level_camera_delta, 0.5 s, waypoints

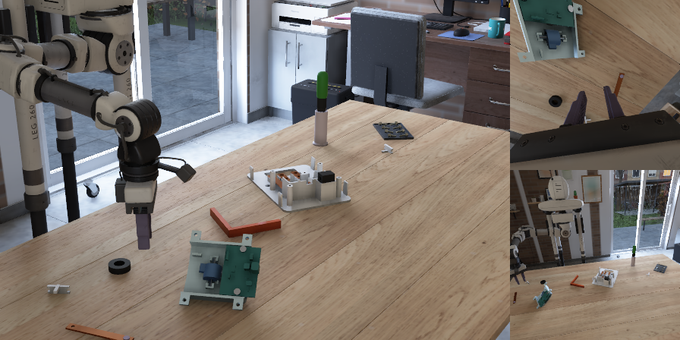R -201 617 1201, 0 100 0, 5 0 -100, 32. Base. Camera 779, 0 37 93, 100 0 0

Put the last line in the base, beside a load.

R443528438500539501501 B500500500
